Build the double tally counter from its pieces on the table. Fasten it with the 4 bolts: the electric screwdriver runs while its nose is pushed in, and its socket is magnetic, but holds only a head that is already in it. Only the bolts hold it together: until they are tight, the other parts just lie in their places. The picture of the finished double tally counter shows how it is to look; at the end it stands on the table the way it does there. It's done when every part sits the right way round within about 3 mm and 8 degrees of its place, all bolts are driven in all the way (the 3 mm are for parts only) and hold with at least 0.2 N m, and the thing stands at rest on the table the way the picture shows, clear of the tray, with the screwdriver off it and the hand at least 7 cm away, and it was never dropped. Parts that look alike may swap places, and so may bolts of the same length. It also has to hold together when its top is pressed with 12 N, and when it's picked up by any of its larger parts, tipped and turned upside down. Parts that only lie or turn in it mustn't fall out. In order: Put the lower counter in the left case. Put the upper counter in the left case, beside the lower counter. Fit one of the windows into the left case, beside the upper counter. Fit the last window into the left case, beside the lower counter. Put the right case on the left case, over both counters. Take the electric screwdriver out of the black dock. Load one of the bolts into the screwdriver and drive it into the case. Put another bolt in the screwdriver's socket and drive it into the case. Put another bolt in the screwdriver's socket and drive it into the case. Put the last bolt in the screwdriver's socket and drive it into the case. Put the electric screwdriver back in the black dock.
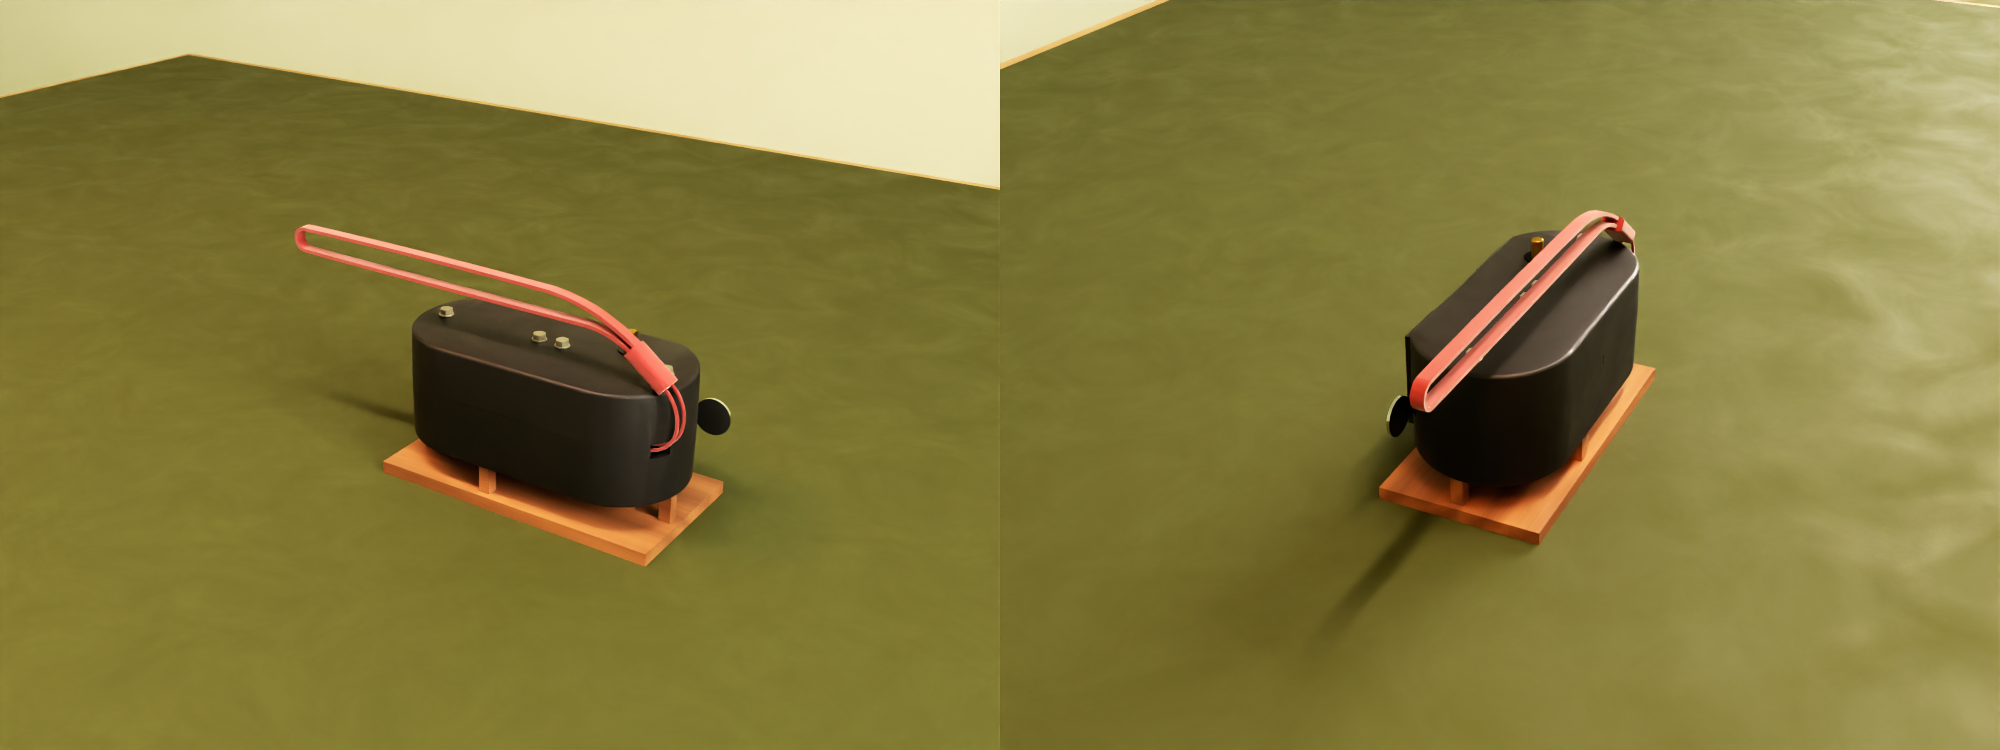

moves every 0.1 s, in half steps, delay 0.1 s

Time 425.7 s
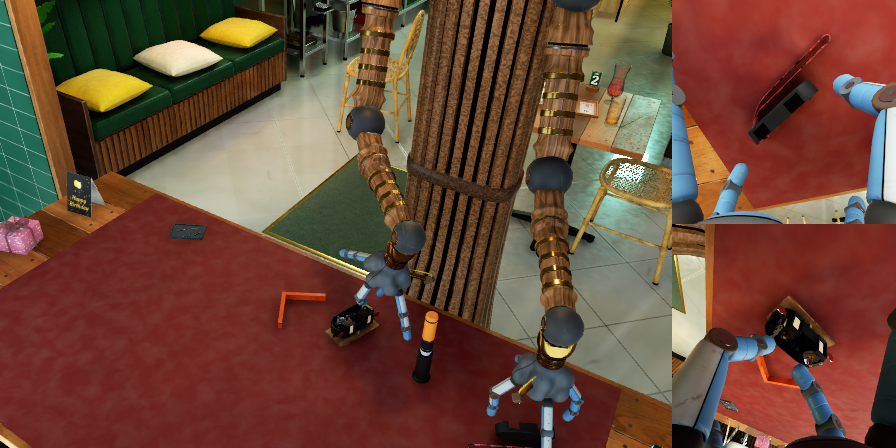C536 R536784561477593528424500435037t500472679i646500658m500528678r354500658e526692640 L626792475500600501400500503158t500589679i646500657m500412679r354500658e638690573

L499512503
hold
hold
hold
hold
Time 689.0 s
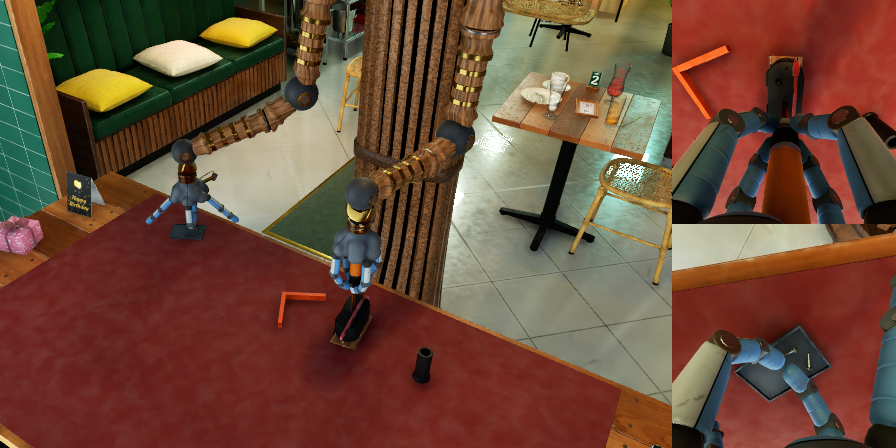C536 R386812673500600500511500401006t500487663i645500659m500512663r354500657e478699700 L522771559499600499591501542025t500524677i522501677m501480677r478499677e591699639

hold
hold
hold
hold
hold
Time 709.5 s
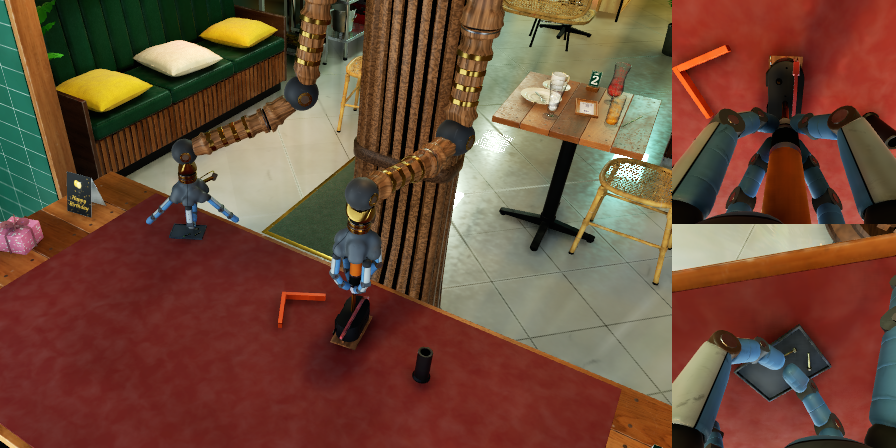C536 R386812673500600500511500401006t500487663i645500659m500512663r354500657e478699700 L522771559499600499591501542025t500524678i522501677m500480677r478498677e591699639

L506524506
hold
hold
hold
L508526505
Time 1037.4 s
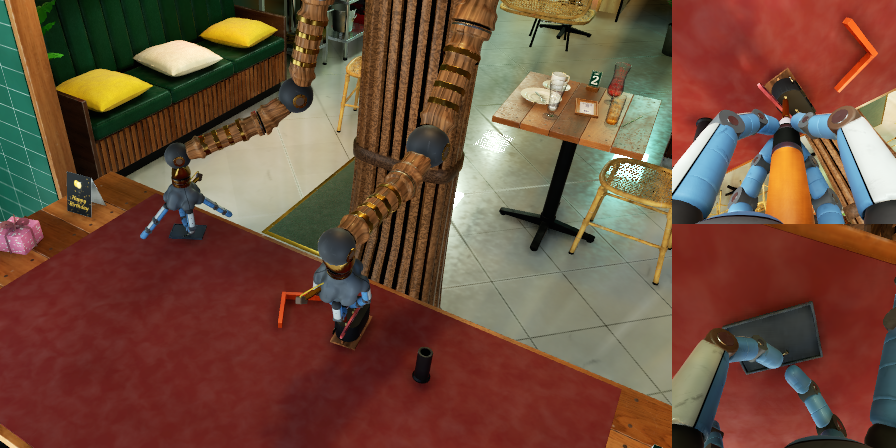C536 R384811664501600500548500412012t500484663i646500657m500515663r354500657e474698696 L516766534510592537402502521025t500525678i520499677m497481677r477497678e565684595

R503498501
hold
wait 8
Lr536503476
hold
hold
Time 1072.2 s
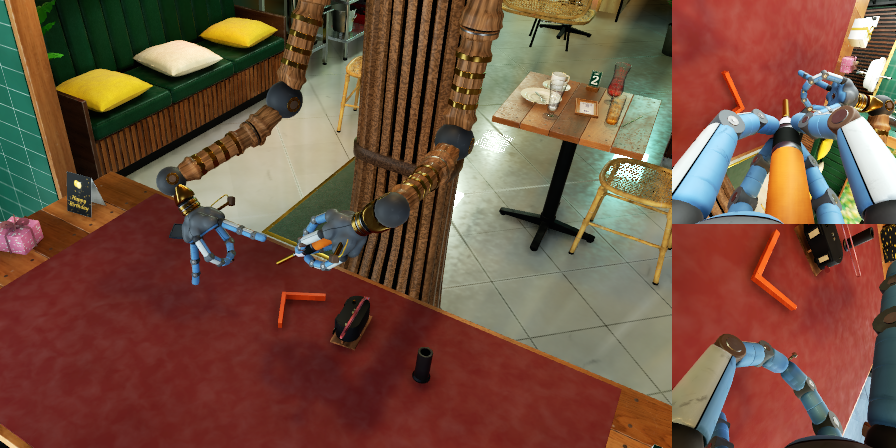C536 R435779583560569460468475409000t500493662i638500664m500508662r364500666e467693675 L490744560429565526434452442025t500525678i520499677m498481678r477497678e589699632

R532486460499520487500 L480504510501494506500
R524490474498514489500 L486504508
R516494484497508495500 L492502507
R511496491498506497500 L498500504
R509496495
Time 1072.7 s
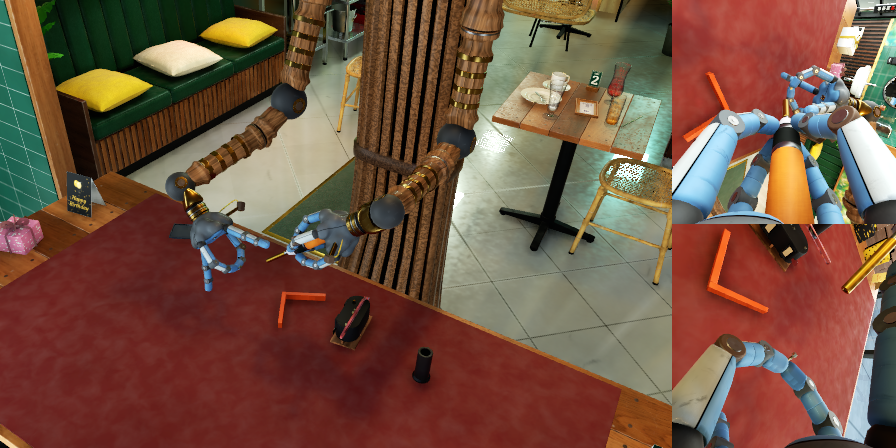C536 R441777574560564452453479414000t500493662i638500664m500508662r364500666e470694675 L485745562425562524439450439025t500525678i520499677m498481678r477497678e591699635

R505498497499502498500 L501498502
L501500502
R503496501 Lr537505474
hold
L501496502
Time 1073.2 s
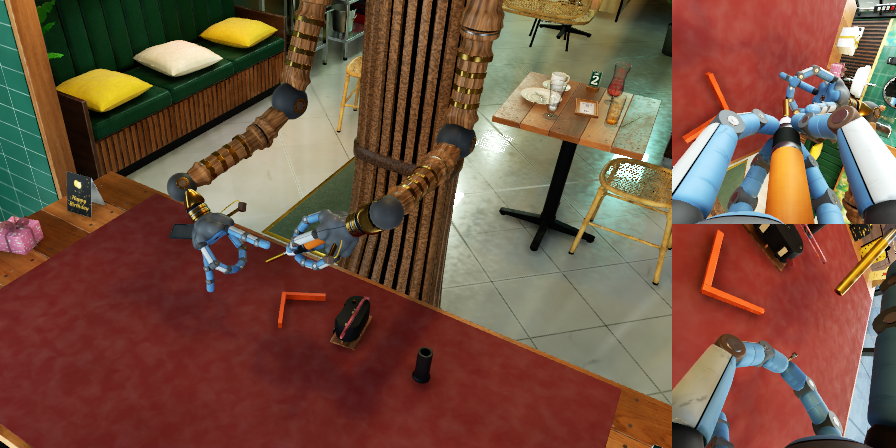C536 R442776573560563451452480415000t500493662i638500664m500508662r364500666e471694675 L485746562425561524439450439025t500525678i520499677m498481678r477497678e591699635

hold
hold
hold
hold
hold
hold
hold
hold
hold
hold
Li469499479
Lm500533477
hold
hold
hold
hold
hold
Li469500479
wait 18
Lr537506473
hold
Lm501533477
hold
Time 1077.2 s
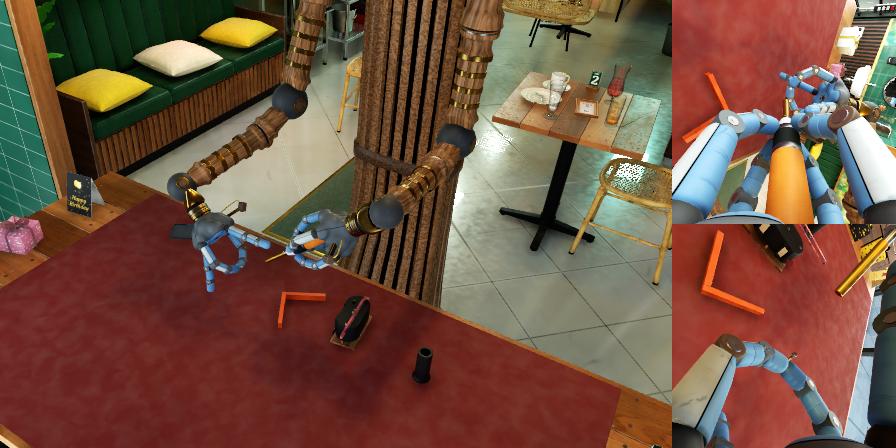C536 R442776573560563451452480415000t500493662i638500664m500508662r364500666e471694675 L484746562425562524439450439025t500525678i520499677m497481677r477497677e591699635

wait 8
L498500501
L492506502
L478516506498502501500
L465524507498504501500
L457526509
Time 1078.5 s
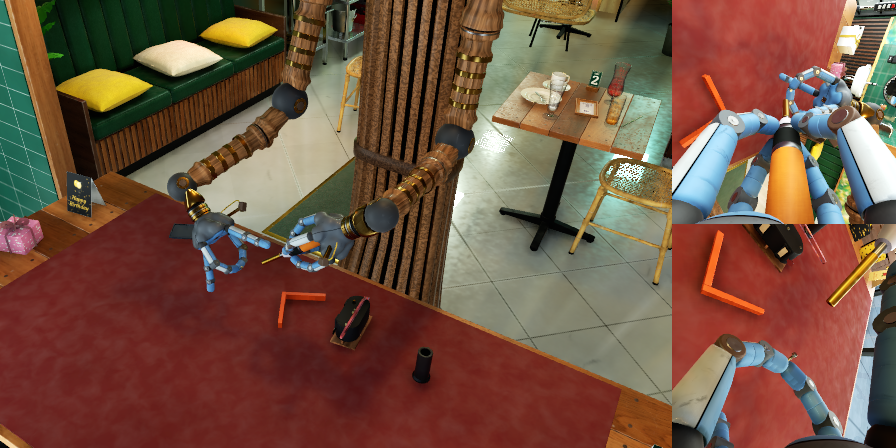C536 R442776573560563451452479415000t500493662i638500664m500508662r364500666e471694675 L481749562425561525438449440025t500525678i520499677m497481677r477497677e590699634

L455524515497502499500
L464518514497500499500
L474510511
L484504508
R503498501 L490502506
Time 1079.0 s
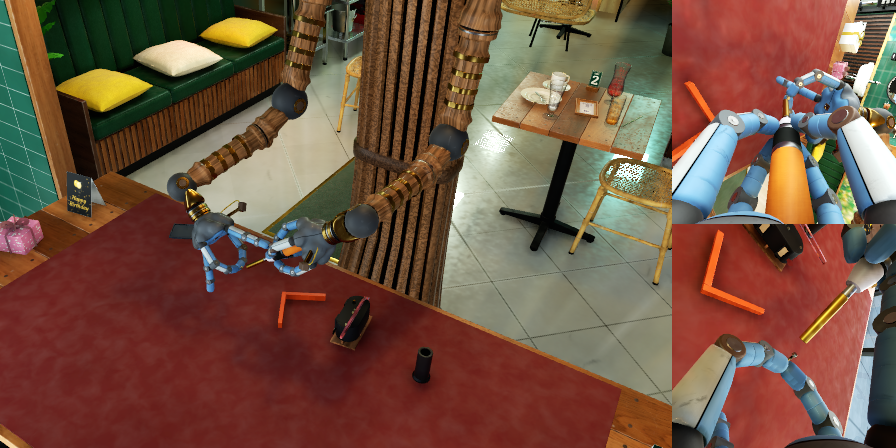C536 R442776573560563451452480415000t500493662i638500664m500508662r364500666e471694675 L470755565425561526438449441025t500525678i520499677m497481677r477497677e585699631

L495500503
L498498504
L499498503
L498498501
hold
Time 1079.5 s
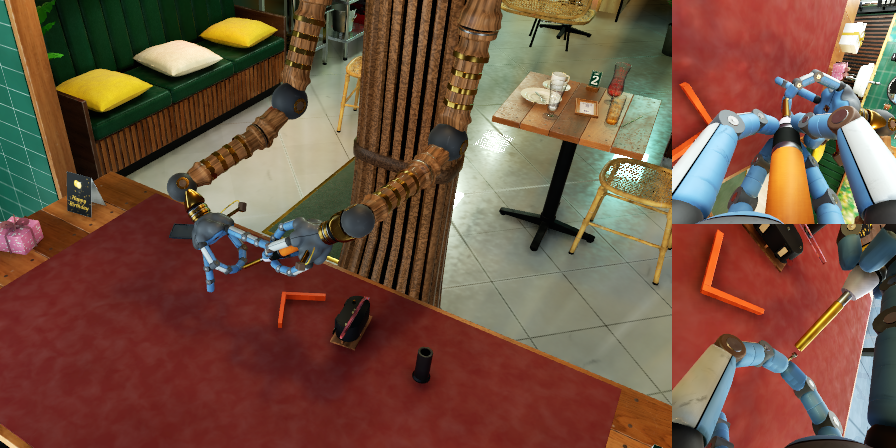C536 R442777573560563451452480415000t500493662i638500664m500508662r364500666e471694675 L468755566425562525438449441025t500525678i520499677m497481677r477497677e585698630

hold
R501496502
hold
R503498501
hold
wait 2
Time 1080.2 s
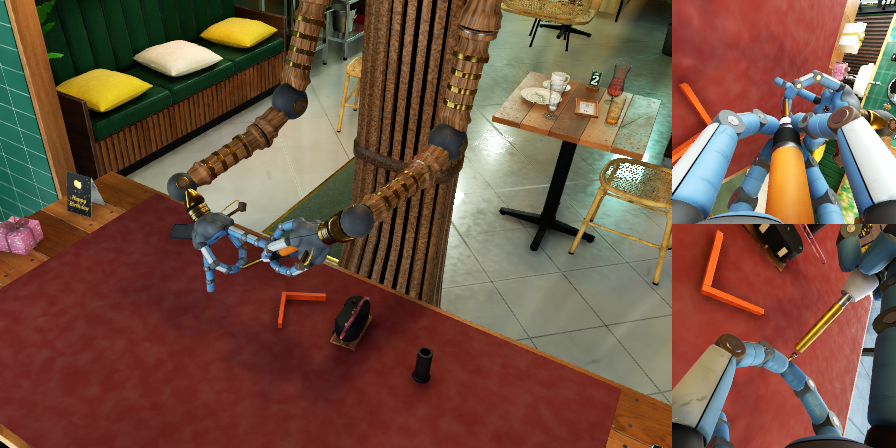C536 R442776573560563451452480415000t500493662i638500664m500508662r364500666e471694675 L468755566425562525438449441025t500525678i520499677m498481677r477497678e584698630

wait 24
Lr537506474
hold
Li469501479
hold
hold
Li469500479
hold
hold
R505496501
hold
R505496501
R504496500
Lm500533477
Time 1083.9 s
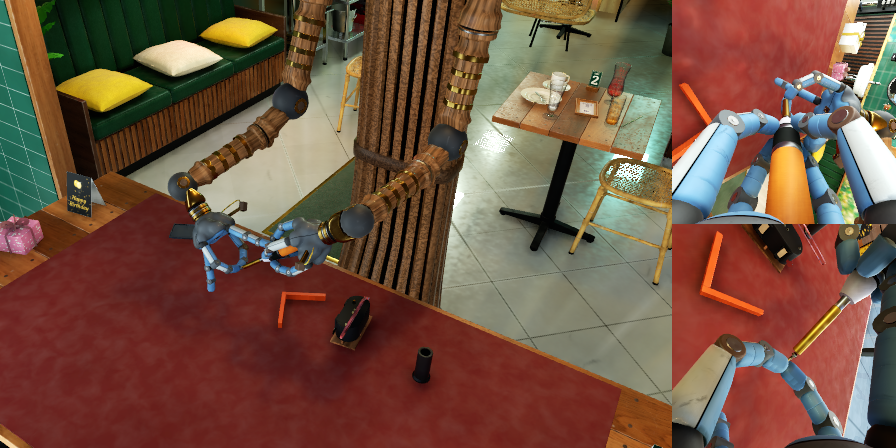C536 R443776573560563451452479415000t500493662i638500664m500508662r364500666e471694675 L468755566425562525438449441025t500525678i520499677m498481677r477497678e584698630

R503498501
R503498501
hold
R504498500
R505500501
hold
R504500502
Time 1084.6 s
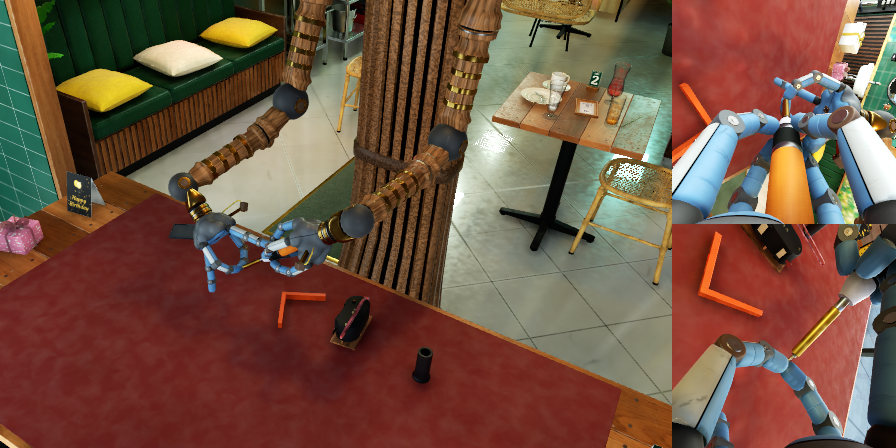C536 R444776572560563451452480415000t500493662i638500664m500508662r364500666e472694675 L468755566425562525438449441025t500525678i520499677m497481677r477497678e584698630

R505498501
hold
hold
hold
R501498502 Li469501479
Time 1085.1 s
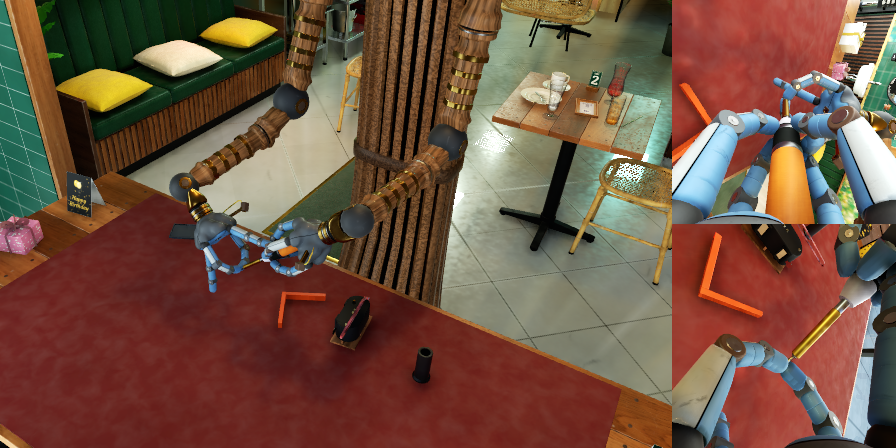C536 R444776572560563451452479415000t500493662i638500664m500508662r364500666e472694676 L468755566425562525438449441025t500525678i520499677m497481677r477497678e584698630

R500496500
hold
R503496501
hold
hold
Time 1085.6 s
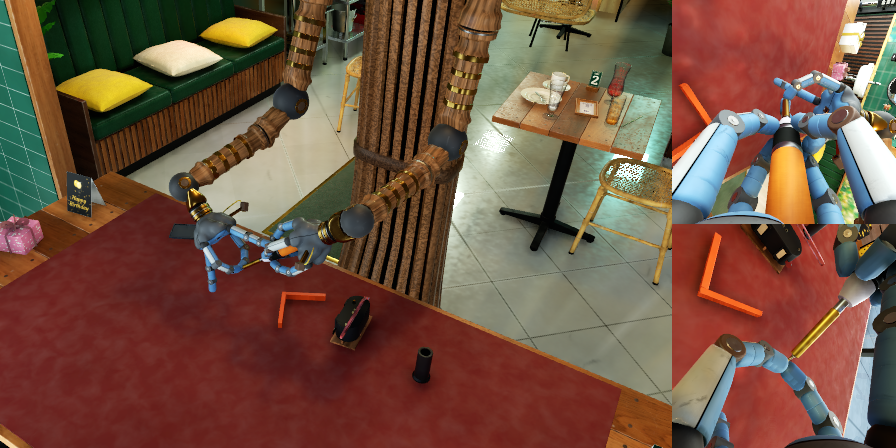C536 R444776572560563451452479415000t500493662i638500664m500508662r364500666e472694676 L468755566425562525438449441025t500525678i520499677m497481677r477497678e584698630

R503496501
hold
hold
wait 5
Rm500499500 Lm501533477
hold
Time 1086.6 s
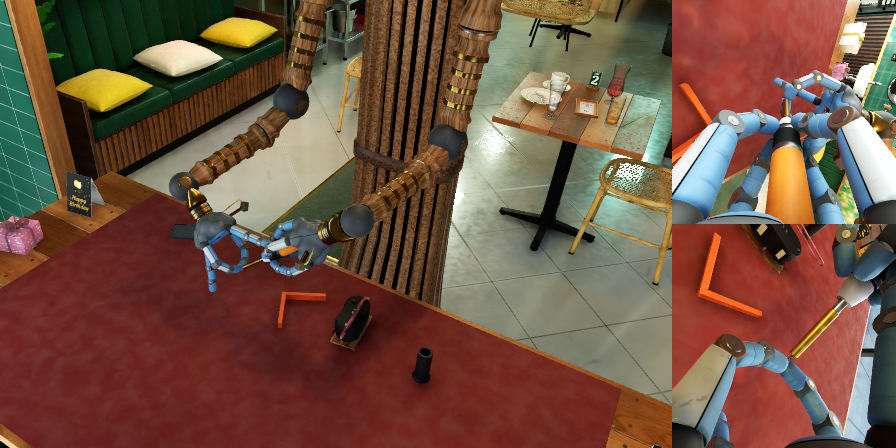C536 R444775572560563451452480415000t500492662i638500664m500508662r364500666e472694676 L468755566425562525438449441025t500525678i520499677m497481677r477497678e584698630

hold
hold
hold
hold
hold
hold
hold
hold
hold
hold
hold
hold
hold
hold
Lm500533477
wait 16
Rm501499500
hold
hold
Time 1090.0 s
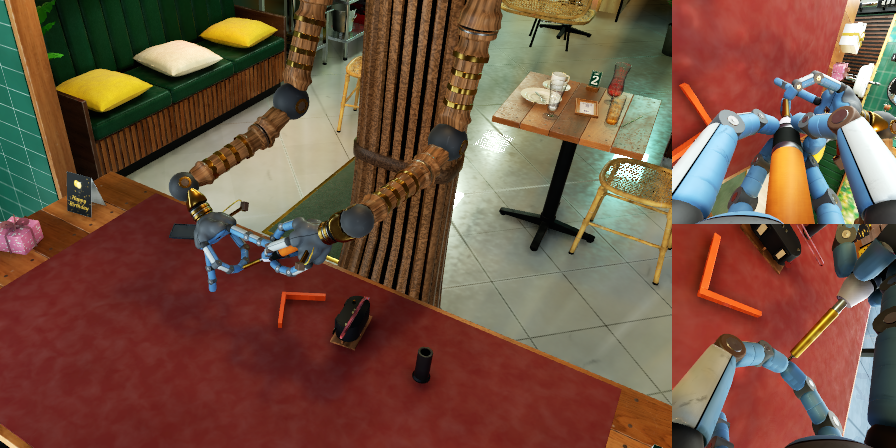C536 R444775572560563451452480415000t500492663i638500664m500508663r364500666e472694676 L468755566425562525438449441025t500525678i520499677m497481677r477497678e584698630

hold
Rm500499499
hold
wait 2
R503500501r497500497
Rt500501500i501500499m500499500r499500499
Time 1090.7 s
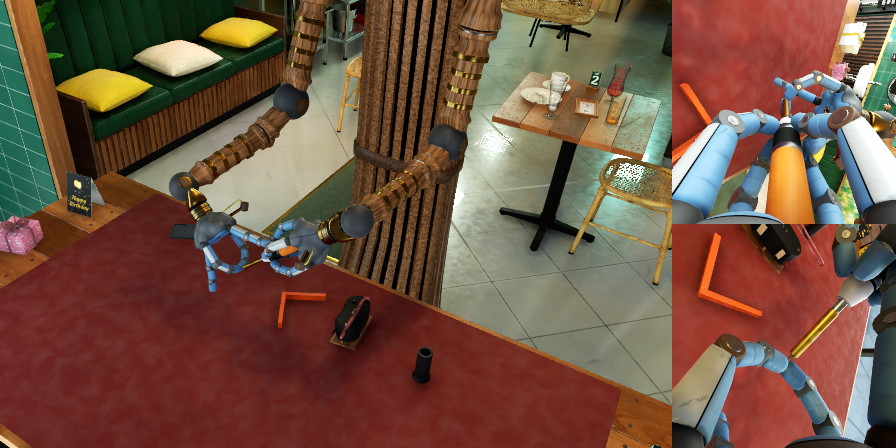C536 R444776572560563451452480415000t500492663i638500664m501508662r364500666e472694676 L468755566425562525438449441025t500525678i520499677m497481677r477497678e584698630

Rt500499500i501500500m500501500r499500500
Rt500498500m500502500
Rt500497500i501500499m500503500
Rt500497500m500503500r499500500
Rt500494500i501500499m500506500r499500500
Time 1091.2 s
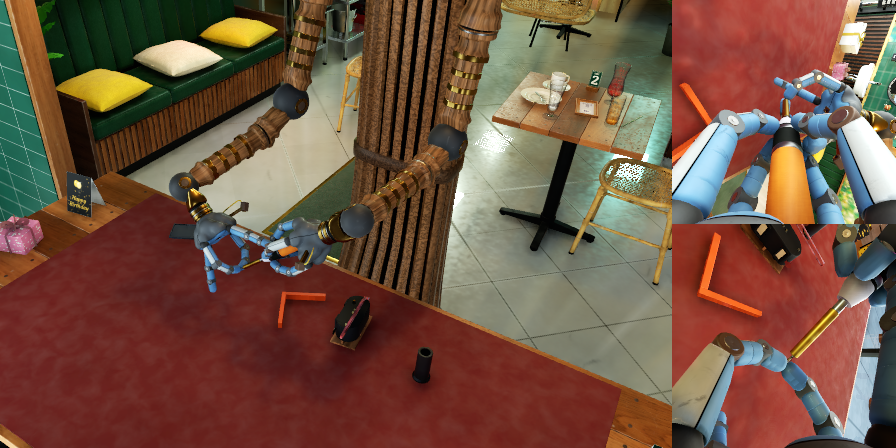C536 R444776572560563451452479415000t500490663i638500664m501510662r364500666e472694676 L468755566425562525438449441025t500525678i520499677m497481677r477497678e584698630

Rt500494500i504500497m500506500r495500496
Ri506500495r493500494
Ri505500495r492500493
R501496502i503500497m499501500
R497492502i504500496r497500497
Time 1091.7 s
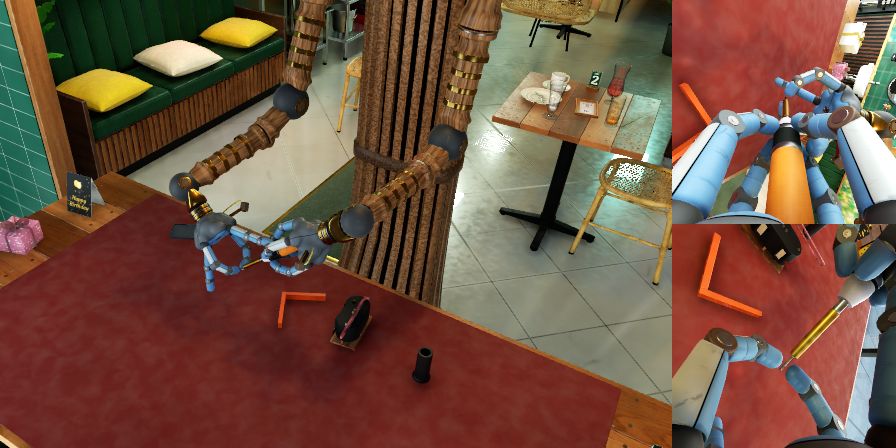C536 R444776572560563451452480415013t500484663i642500661m501516662r357500660e472694676 L468755566425562525438449441025t500525678i520499677m497481677r477497678e584698630

R490486503i505500496
R477476504r499500499
R465468504i504500496
R463464504
R467468503500500500500i501500499 L504496502
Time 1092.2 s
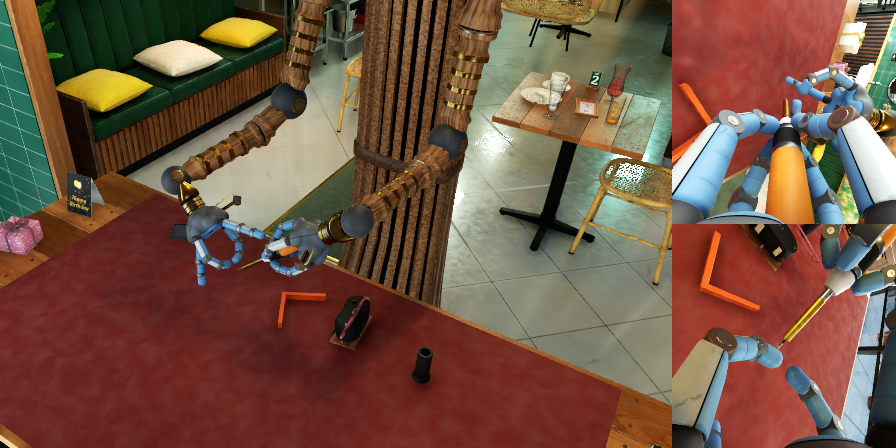C536 R438770573560563450451479415013t500484663i645500658m500516662r355500658e470694675 L468755566425562525438449441025t500525678i520499677m497481677r477497678e584698630

R477476504 L512494504498502497500
R488484503 L522494506496504493500
R504492500503502498500 L540494509492508486500
R520500498508508498500t500497500m500503500 L557494510488512479500
R542508492514514496500t500492500m500509500 L574492512484514470500
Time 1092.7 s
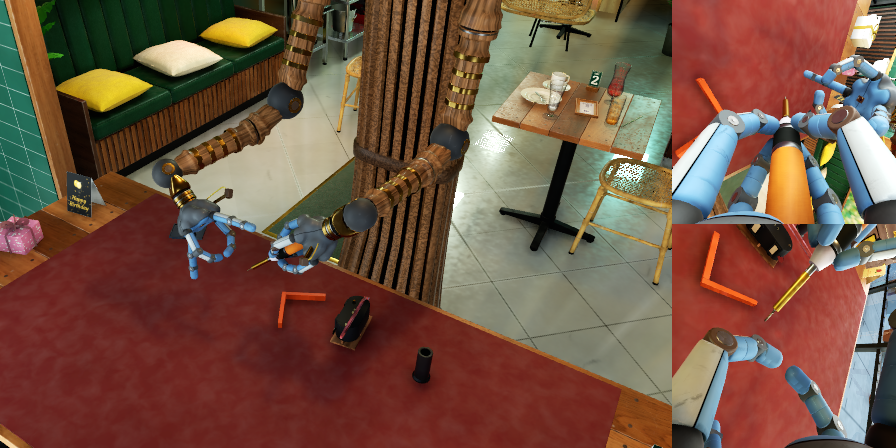C536 R434766573560563451450482416013t500484663i646500657m500516662r355500658e468693674 L474755567432568525431451446025t500525678i520499677m497481677r477497678e586699632

R562516486521518492500t500492500 L589494512481518465500
R579522481526524489500m500506501 L601492514480520463500m501533477
R593528480532528488500 L606490514479520461500
R602532479535530488500 L602492518478520459500
R606532479535532488500 L596492520480520458500
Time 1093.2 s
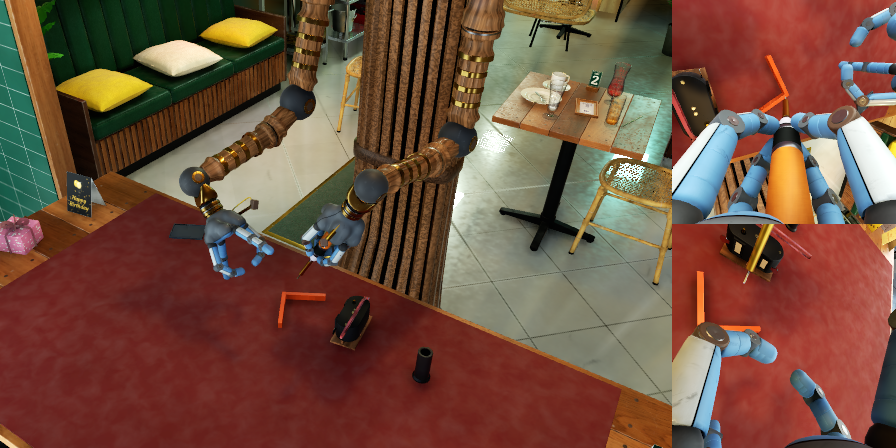C536 R454772568556570455432508427030t500475663i646500657m500525663r355500658e477696678 L501754570462590519411469467025t500525678i520499677m497481677r477497678e593700638

R605528477534532487500 L595492518480520458500
R602526476534532487500 L592496517481520460500
R599526474534532487500 L579506516482518466500
R597528475537532487500 L563518511486514473500
R599528474537530487500 L537528508492508484500
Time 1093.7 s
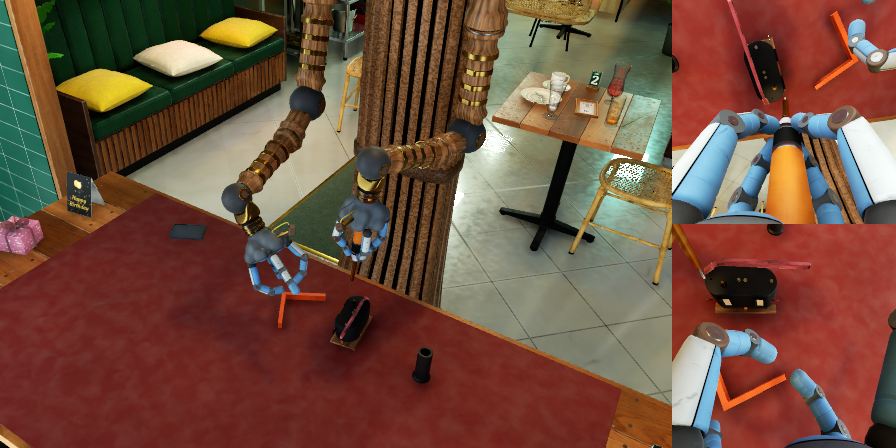C536 R482781561553577465417538459030t500475663i646500657m500525663r355500658e484697679 L526755574496600505401496486025t500525678i520499677m497481677r477497677e600700645

R594528474534530487500 L515534502
R585528479531528489500 L504526502i469500479
R573530486525524492500 L501514502
R557530490518516494500 L502508503
R539534491507508496500 L502504503
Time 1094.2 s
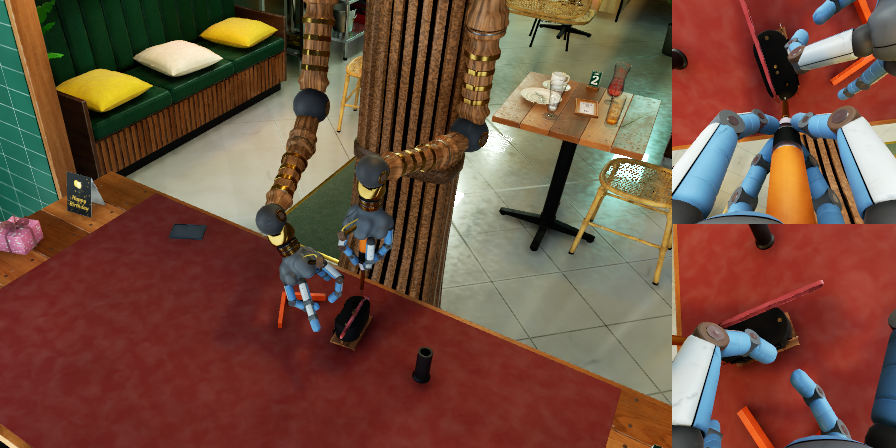C536 R505790556553581475416554494030t500475663i646500657m500525663r355500658e487694669 L529762574501600503401501489025t500525678i520499677m497481677r477497677e602700647

R524534493 L502500503
R517534497500500500500 L501500502
R511526496
R510520497 L499498503
hold
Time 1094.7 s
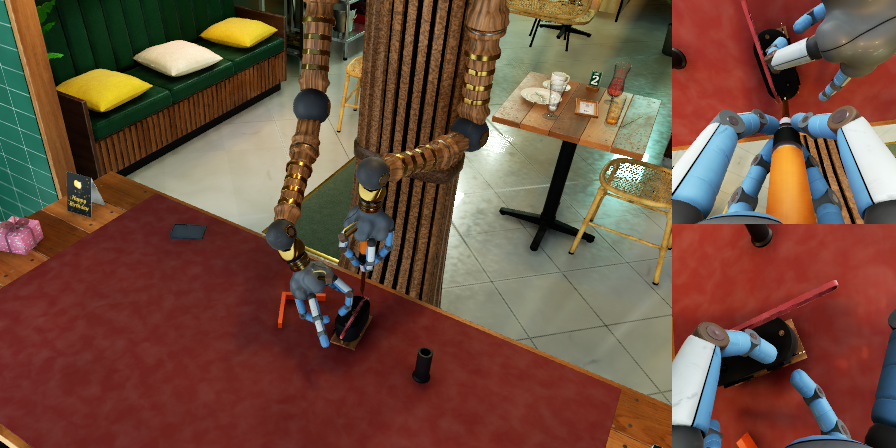C536 R511799553554581476417555497030t500475663i646500657m500525663r355500658e488691660 L530763574501600503401501489025t500525678i520499677m497481677r477497677e602700647

hold
R499498503
hold
L501498502
L501498502
Lr537507474
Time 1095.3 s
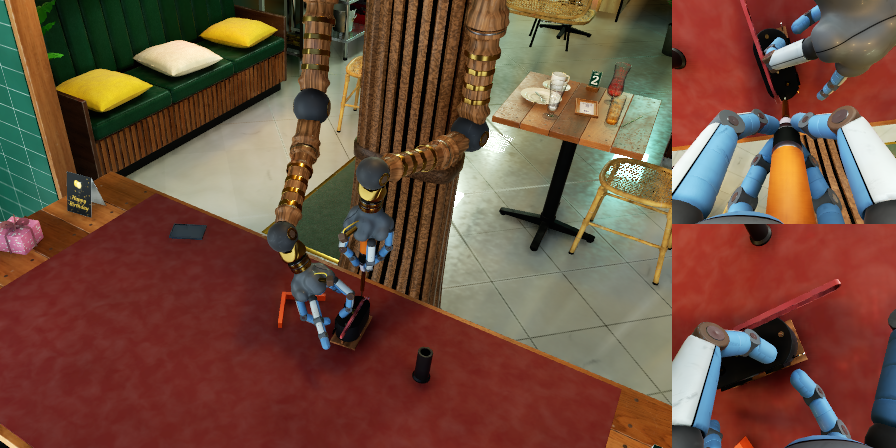C536 R512800553554581476416555497030t500475663i646500657m500525663r355500658e488690659 L530763574501600503401501489025t500525678i520499677m497481677r477497677e602700647

hold
hold
hold
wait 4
Lr537506474
hold
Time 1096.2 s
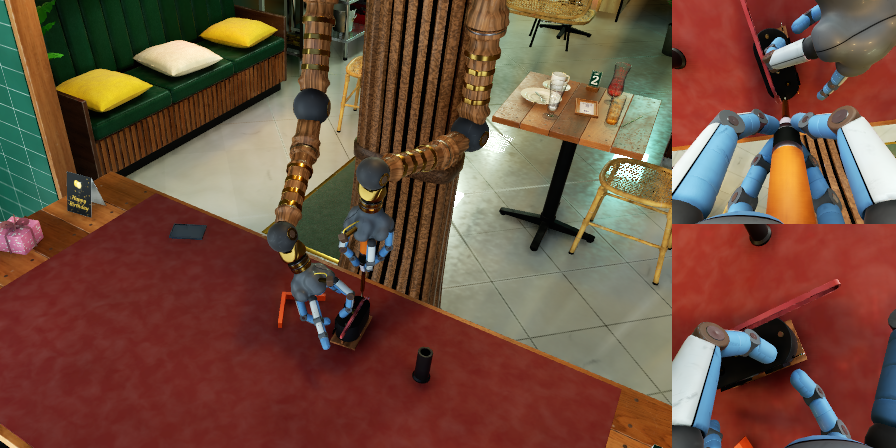C536 R512800553554581476416555497030t500475663i646500657m500525663r355500658e488690659 L530763574501600503401501489025t500525678i520499677m497481677r477497678e602700647

hold
hold
hold
hold
Li469501479
Lm501532478
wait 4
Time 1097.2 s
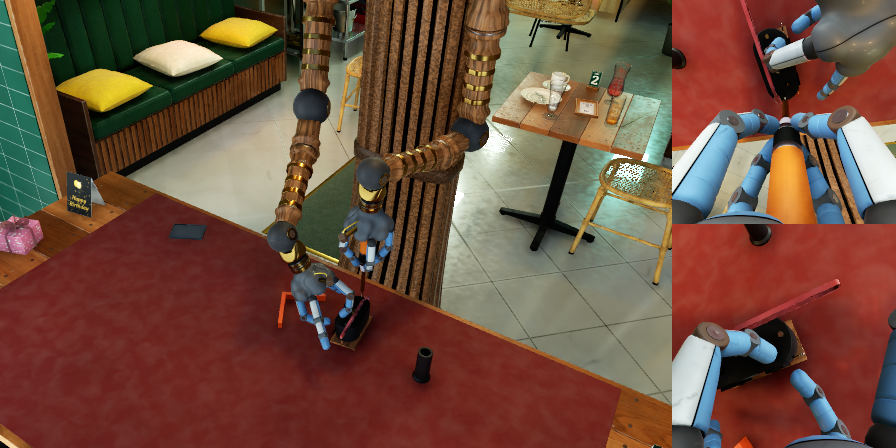C536 R512800553554581476416555497030t500475663i646500657m500525663r355500658e488690659 L530763574501600503401501489025t500525678i520499677m497481677r477497678e602700647

hold
hold
hold
hold
hold
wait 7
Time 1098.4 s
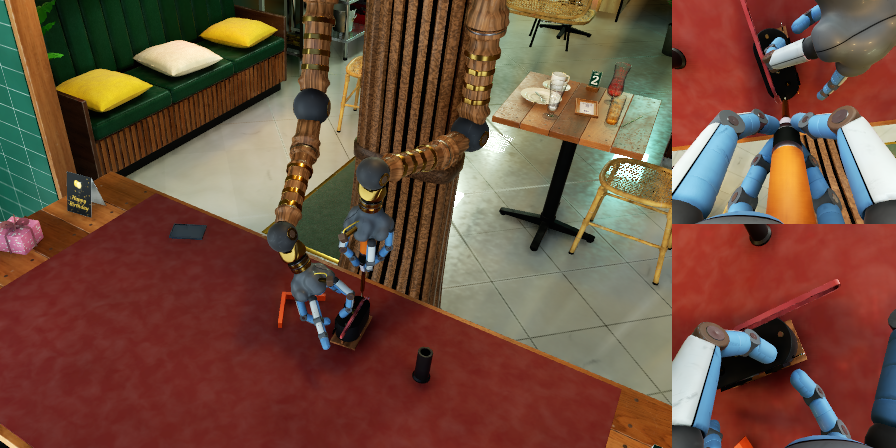C536 R512800553554581476416555497030t500475663i646500657m500525663r355500658e488690659 L530763574501600503401501489025t500525678i520499677m497481677r477497678e602700647

hold
hold
hold
hold
hold
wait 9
